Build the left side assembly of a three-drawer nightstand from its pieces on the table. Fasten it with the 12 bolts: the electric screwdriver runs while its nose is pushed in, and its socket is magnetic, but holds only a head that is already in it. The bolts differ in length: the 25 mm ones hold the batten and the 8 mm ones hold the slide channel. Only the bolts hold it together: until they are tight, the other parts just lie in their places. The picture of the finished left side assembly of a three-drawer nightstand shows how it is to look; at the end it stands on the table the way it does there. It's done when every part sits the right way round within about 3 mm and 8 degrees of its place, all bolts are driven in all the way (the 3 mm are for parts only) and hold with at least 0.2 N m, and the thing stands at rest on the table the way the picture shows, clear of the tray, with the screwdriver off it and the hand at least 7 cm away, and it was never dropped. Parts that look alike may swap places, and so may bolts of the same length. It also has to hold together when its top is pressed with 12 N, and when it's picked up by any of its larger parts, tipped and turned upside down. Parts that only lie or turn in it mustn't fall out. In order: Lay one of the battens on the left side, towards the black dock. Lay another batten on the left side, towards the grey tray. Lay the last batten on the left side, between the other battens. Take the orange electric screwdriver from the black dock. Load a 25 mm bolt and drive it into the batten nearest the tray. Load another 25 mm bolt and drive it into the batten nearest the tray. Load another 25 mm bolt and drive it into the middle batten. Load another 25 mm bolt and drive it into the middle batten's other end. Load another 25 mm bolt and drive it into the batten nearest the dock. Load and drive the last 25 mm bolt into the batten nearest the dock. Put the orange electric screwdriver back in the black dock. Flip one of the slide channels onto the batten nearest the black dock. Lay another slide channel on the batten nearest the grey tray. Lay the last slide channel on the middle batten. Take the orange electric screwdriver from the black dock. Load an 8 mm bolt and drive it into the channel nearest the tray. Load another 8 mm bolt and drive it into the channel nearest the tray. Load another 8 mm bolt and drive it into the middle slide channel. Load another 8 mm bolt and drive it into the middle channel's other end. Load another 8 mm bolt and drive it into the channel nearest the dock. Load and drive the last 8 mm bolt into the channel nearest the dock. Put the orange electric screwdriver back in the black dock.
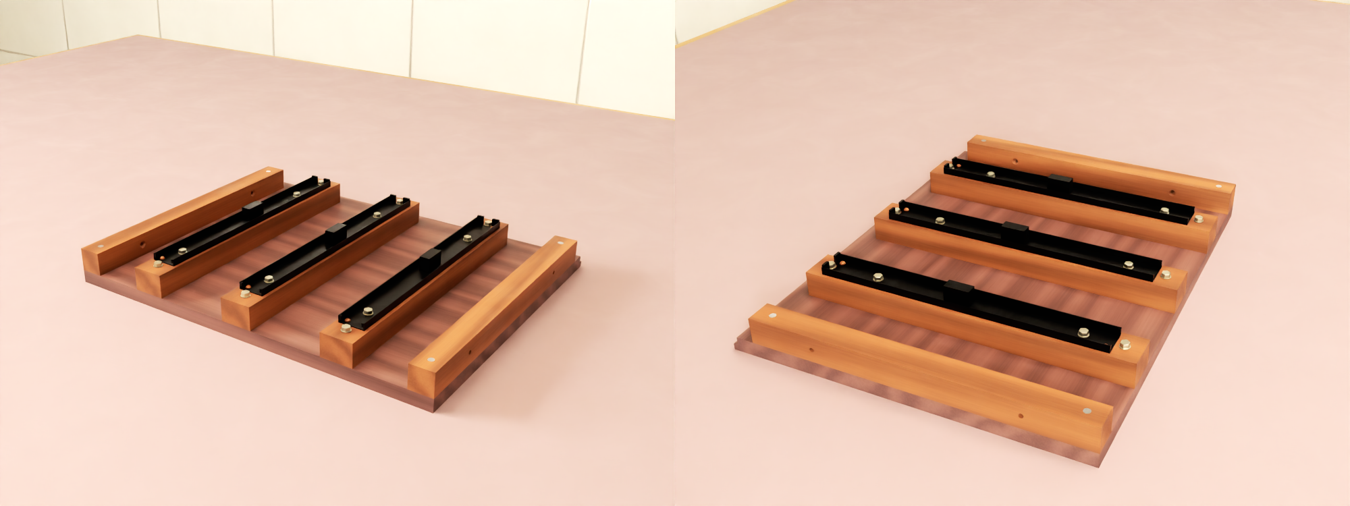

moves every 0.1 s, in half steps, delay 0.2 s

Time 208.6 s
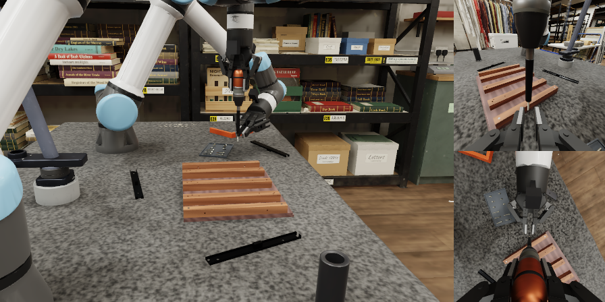C517 R509533513500600499589500455035 L513569521454537419412496548015

R459504465500530500500 L466510520568470535500
R442506450500542500500 L464510519569466531500
R431506440501548499500 L465510517568462527500
R425506434500552500500 L467510519566458525500
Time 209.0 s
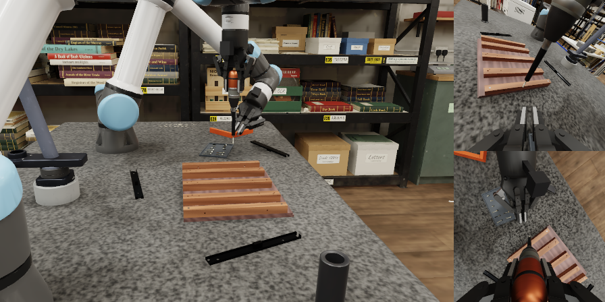C517 R504533508500600499583500444035 L509569528456557431412459523008

R422506432500554500500 L467512519566454522500
R423508433499552501500 L467514519567452518500
R426508436499552501500 L470518518566450514500
R432510441499550501500 L474522517564450510500
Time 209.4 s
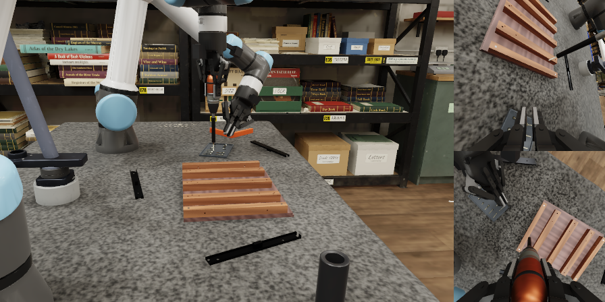C517 R489535494501600500555500417035 L502572532460577451423442471008

R447518454499544501500 L479526514563448506500
R466522469499536501500 L486528509557448500500
R485524484499524501500 L493528505548454498500
R497516497500512500500 L499524501538464497500
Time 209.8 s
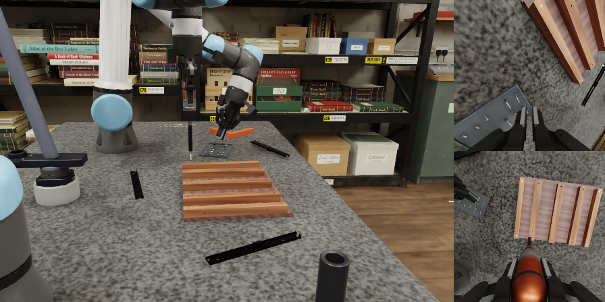C517 R475538482501600500521500402035 L496577535466591476449461423008

R500508500 L499518501527476497500
R500500500500502500500 L499510501515486498500
L500504500507494498500
hold
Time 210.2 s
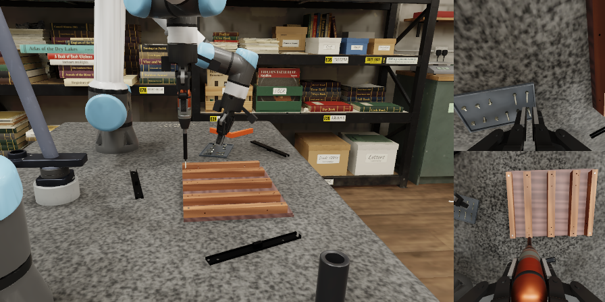C517 R472542480500600499509499400035 L495582536471596494474486404008

hold
hold
hold
hold
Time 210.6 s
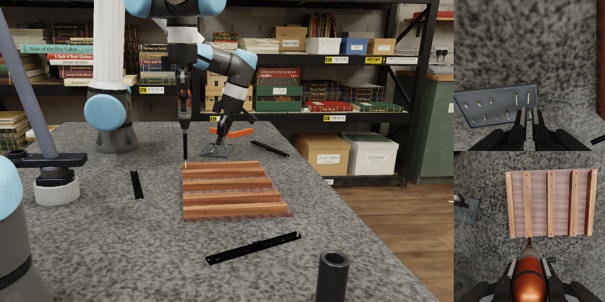C517 R473542480500600499509499400035 L495582536472596497477490403008

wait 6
R501504501
R503508503
R503508503
R501506501
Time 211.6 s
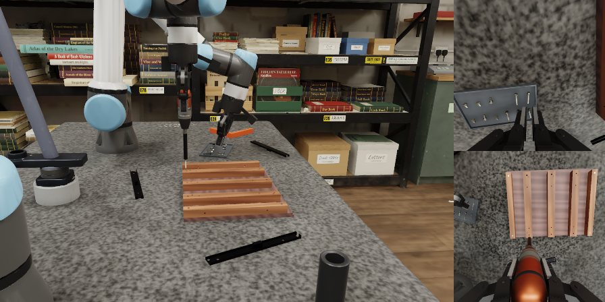C517 R473543480500600499509499400035 L495582536472596497477490403008

R500506500
R500506500
R500504500
R500502500
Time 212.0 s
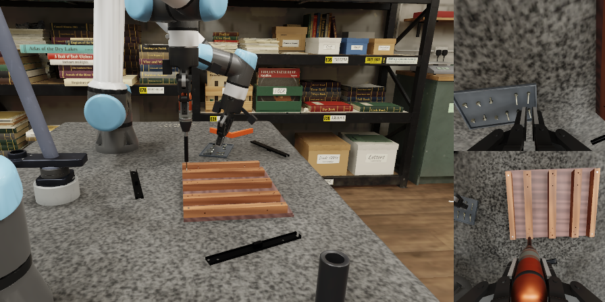C517 R473545480500600499509499400035 L495582536472596497477490403008

hold
hold
hold
hold
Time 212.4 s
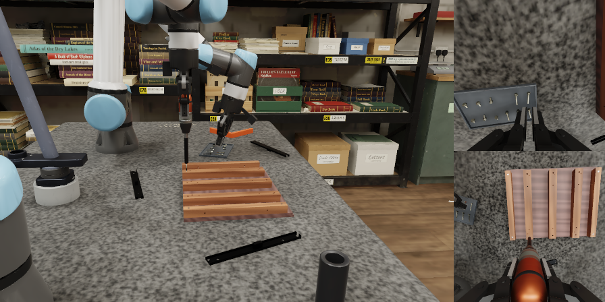C517 R473546480500600499509499400035 L495582536472596497477490403008

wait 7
R500502500
R499506499
R499508499
R500508500
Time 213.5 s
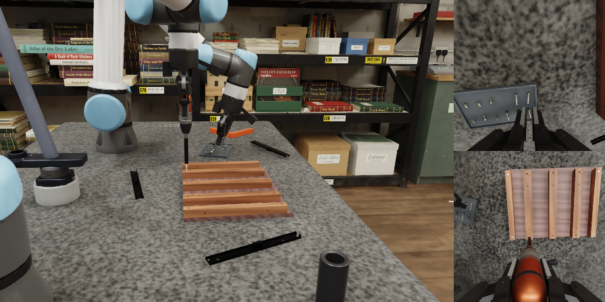C517 R473546480500600499509499400035 L495582536472596497477490403008

R500510500
R500510500
R500510500
R500510500
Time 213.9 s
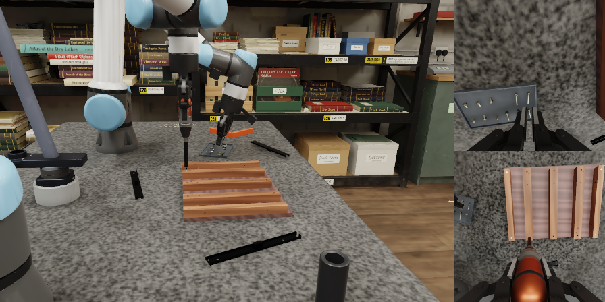C517 R473549480500600499509499400035 L495582536472596497477490403008

R500510500
R499512499
hold
R499506499
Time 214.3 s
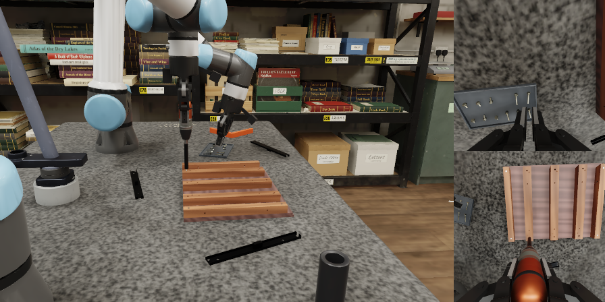C517 R473550480500600499509499400035 L495582536472596497477490403008

R499506499
R497508497
hold
R499508499
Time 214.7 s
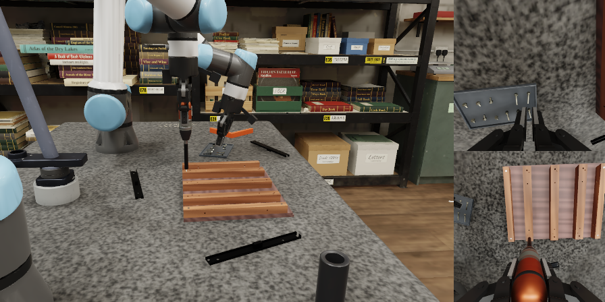C517 R473550480500600499509499400035 L495582536472596497477490403008

hold
R499508499
R499508499
hold
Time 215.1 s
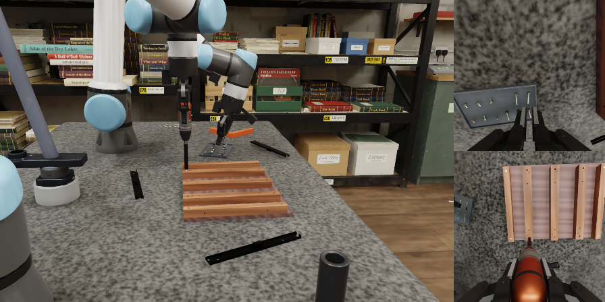C517 R473551480500600500509500400035 L495582536472596497477490403008

hold
hold
R499508499
hold
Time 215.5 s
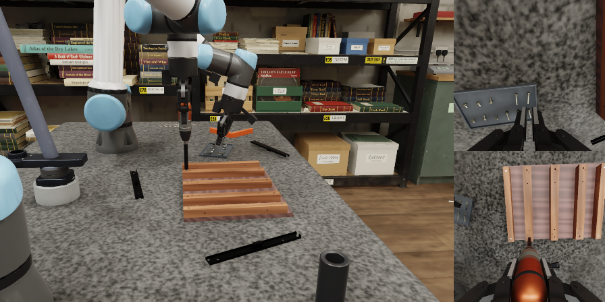C517 R473551480501600500509500400035 L495582536472596497477490403008

R499508499
hold
R499510499
hold
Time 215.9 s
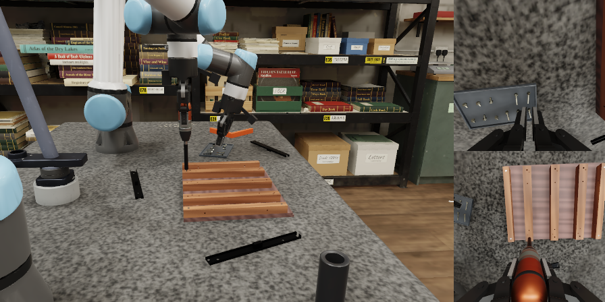C517 R473551480501600500509500400035 L495582536472596497477490403008

hold
hold
hold
hold
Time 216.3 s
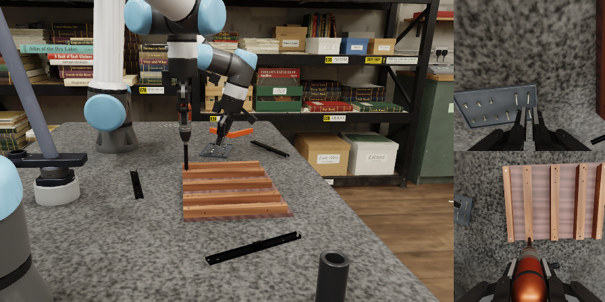C517 R473551480501600500509500400035 L495582536472596497477490403008

hold
R499510499
hold
hold
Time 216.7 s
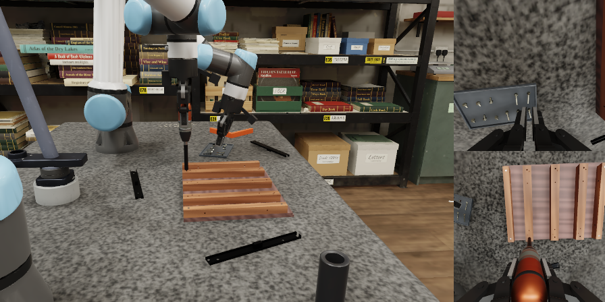C517 R473551480501600500509500400035 L495582536472596497477490403008

hold
hold
hold
hold
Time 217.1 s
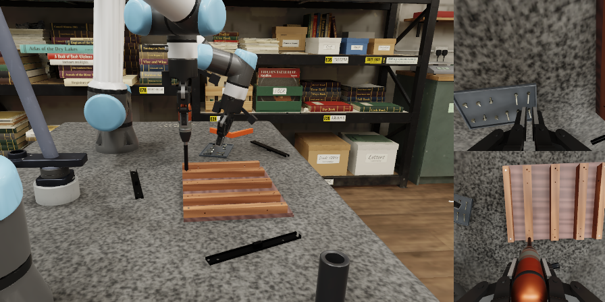C517 R473551480501600500509500400035 L495582536472596497477490403008

R499510499 L500508500
L500520500
L500528500
L501530499500502500500
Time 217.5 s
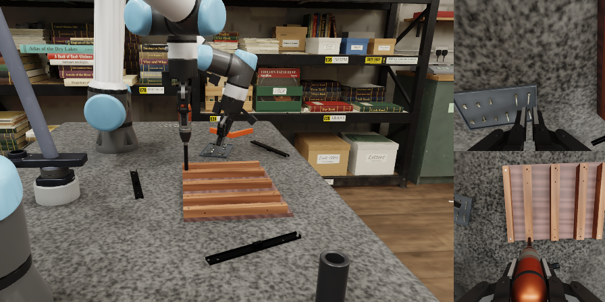C517 R473552480501600500509500400035 L495583536472596496477490403008

L500524500
L499518499
L500508500
R499510499
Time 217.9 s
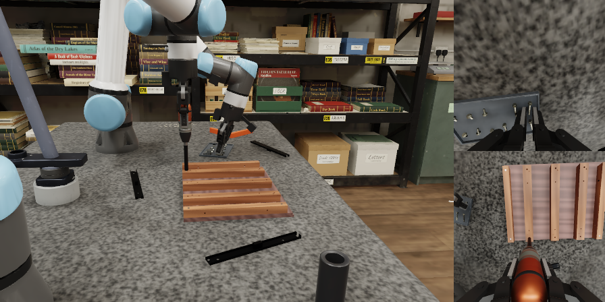C517 R473552480501600500509500400035 L495589536471596497476489404008

hold
L499502499500500500495
hold
L499502499500500500495
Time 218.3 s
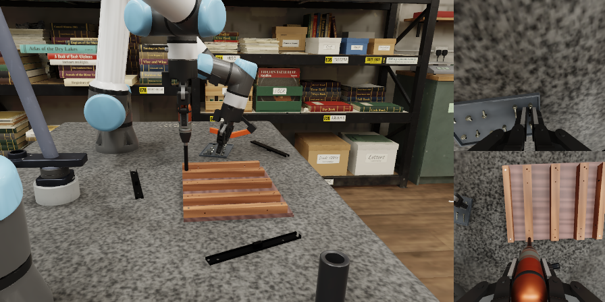C517 R473552480501600500509500400035 L495590536472596497476490404007

hold
R499510499
hold
L500502500
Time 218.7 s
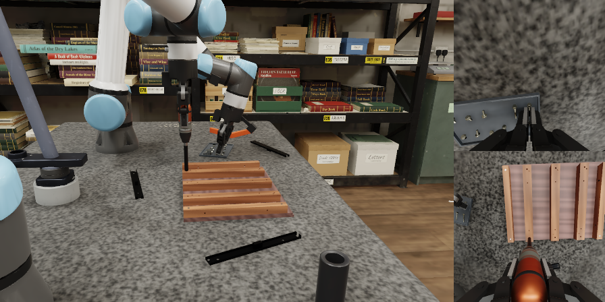C517 R473552480501600500509500400035 L495590536472596497476490404002

hold
hold
hold
R499510499
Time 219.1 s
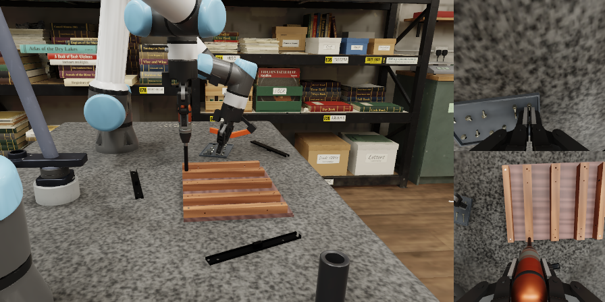C517 R473552480501600500509500400035 L495590536472596497476490404002

hold
hold
hold
hold
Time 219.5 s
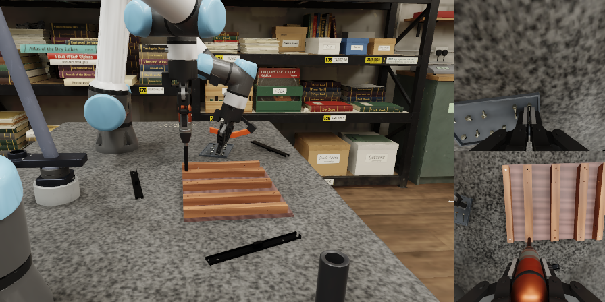C517 R473552480501600499510499401034 L495590536472596497476490404002

R499510499
hold
hold
hold
hold
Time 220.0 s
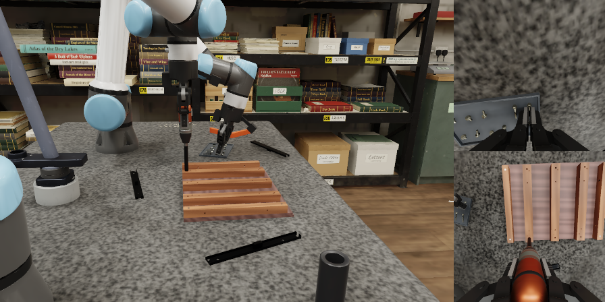C517 R473552480501600500509499400034 L495590536472596497476490404002

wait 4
R499508499499498501500 L500500500
R500502500499494501500 L500490500
R500492500499492501500 L500478500
R500472500 L500464500
R500458500500498500500 L500458500
R499464501 L500464500
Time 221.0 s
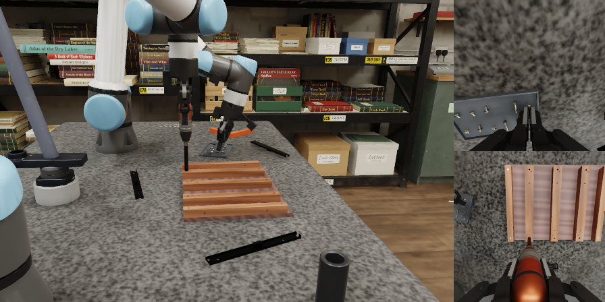C517 R473551480500600499513499401034 L495587536472596497476490404002

L500478500
R500500500 L500490500
hold
hold
